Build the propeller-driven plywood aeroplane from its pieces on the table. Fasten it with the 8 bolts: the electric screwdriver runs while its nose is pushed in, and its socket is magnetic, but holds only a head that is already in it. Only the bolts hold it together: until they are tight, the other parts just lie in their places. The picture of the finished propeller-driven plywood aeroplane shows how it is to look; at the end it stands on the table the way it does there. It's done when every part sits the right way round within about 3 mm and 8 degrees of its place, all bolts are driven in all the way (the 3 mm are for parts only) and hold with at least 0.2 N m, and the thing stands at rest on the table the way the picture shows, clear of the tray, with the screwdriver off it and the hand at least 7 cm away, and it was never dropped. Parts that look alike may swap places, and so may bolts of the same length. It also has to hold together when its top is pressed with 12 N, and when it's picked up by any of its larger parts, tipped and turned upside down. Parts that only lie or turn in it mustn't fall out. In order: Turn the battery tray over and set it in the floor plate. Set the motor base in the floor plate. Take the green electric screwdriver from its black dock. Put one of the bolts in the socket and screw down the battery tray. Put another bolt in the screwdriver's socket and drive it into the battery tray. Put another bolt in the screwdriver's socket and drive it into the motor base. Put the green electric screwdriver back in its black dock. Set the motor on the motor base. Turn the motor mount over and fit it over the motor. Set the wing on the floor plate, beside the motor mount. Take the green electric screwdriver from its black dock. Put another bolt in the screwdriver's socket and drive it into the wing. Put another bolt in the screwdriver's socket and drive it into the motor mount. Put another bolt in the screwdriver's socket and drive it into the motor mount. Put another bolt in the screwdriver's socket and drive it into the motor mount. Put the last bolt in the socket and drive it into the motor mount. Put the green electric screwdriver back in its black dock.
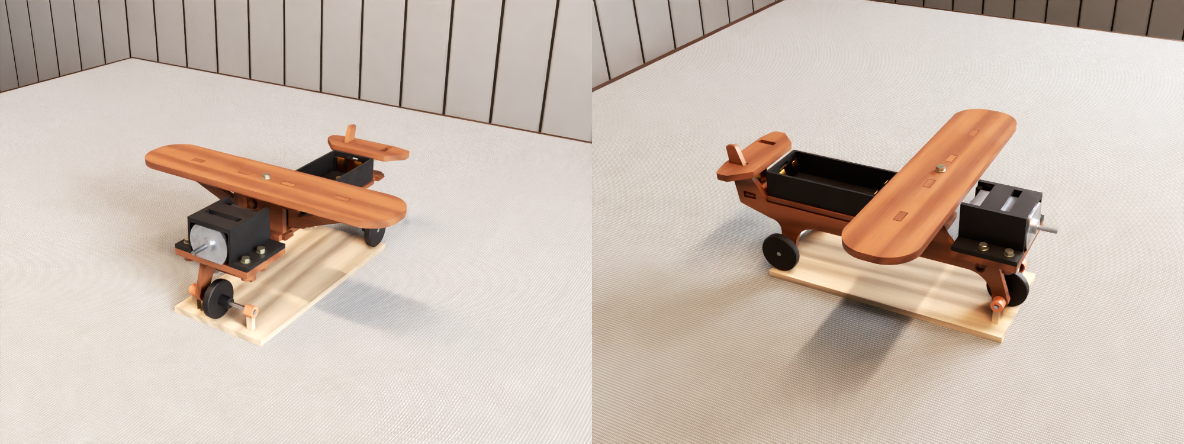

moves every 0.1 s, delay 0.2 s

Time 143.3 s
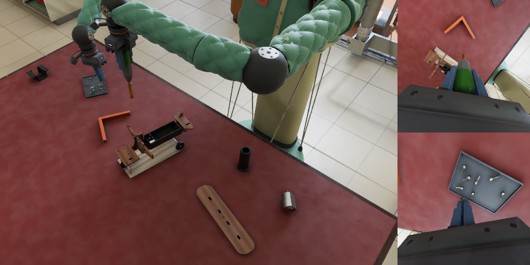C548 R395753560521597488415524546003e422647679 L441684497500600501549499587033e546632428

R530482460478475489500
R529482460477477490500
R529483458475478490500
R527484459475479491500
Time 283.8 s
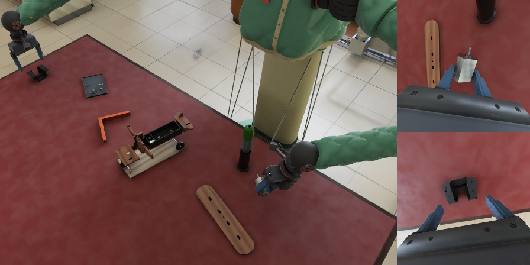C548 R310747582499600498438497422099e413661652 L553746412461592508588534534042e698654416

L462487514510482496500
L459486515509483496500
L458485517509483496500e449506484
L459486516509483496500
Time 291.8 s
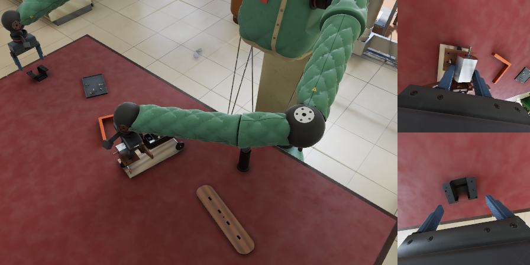C548 R310747582499600498438497422099e413660653 L441737450481594526446467577042e575667414

L501502500
L501502500
L502501499
L502500499
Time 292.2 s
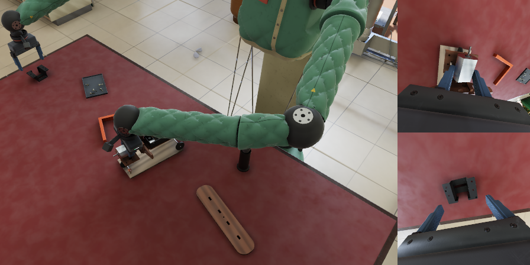C548 R310747582499600498438497422099e413660653 L441739450481594526446467577042e574668414

L502499500
L501499501
L502498500500499500500
hold
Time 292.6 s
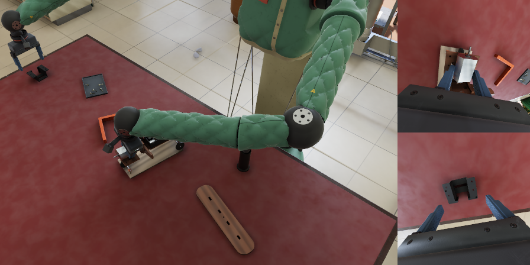C548 R310747582499600498438497422099e413660653 L441741450481594526446467577042e575669414

L502497500
L501498501
hold
L501497500
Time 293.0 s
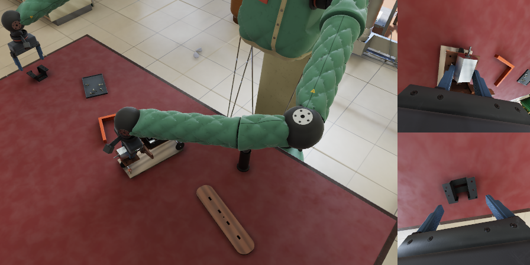C548 R310747582499600498438497422099e413660653 L441741450481595526445467577042e575669414

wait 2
L502498501
hold
L502498500
hold
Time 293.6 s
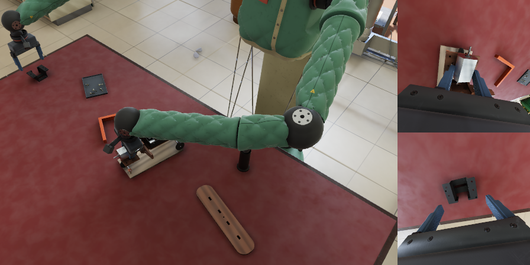C548 R310747582499600498438497422099e413660653 L441741450480595526445467577042e574669415

hold
L502499500
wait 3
L501499499
hold
L501499500
L502500501
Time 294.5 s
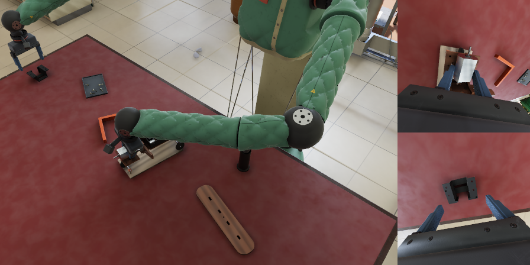C548 R310747582499600498438497422099e413660653 L441741450480594527445467577042e575669414

L502500500
hold
L501497500
hold
